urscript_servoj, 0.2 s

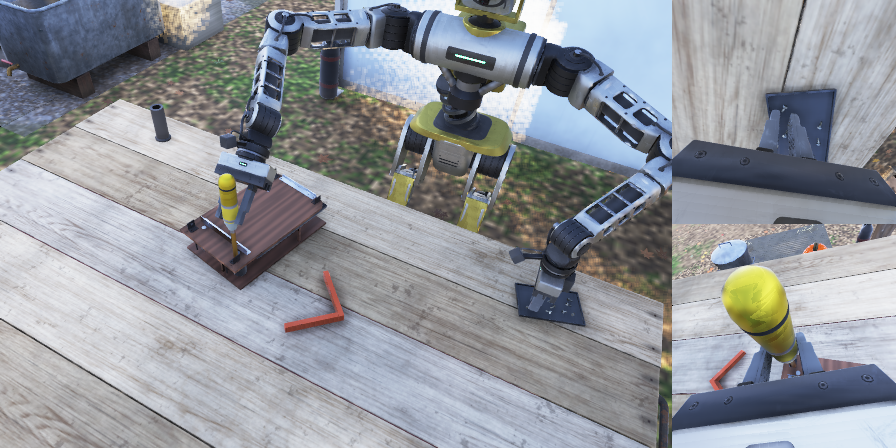R joints 96 46 -110 74 67 -32 42, 688 -304 210, 77 7 -64, 9 -100 0, 33. L joints 74 60 -98 93 -99 69 -55, 438 333 32, 0 0 -100, -100 0 0, 13. Torso joints 400. Base. Camera 1273 182 921, -66 -28 -70, -44 90 6
servoj([1.6764, 0.8057, -1.9269, 1.2954, 1.1609, -0.5501, 0.7308]) # right
rq_move(178) # right
servoj([1.2986, 1.0514, -1.7120, 1.6224, -1.7303, 1.2030, -0.9634]) # left
rq_move(224) # left
set_torso([0.400])
set_base([0.000, 0.000, 0.0000])

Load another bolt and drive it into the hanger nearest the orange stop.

servoj([1.6585, 0.8003, -1.9297, 1.2865, 1.1459, -0.5364, 0.7430]) # right
rq_move(200) # right
servoj([1.2929, 1.0224, -1.7362, 1.6020, -1.7350, 1.1763, -1.0681]) # left
set_torso([0.404])
set_base([0.000, 0.000, 0.0001])
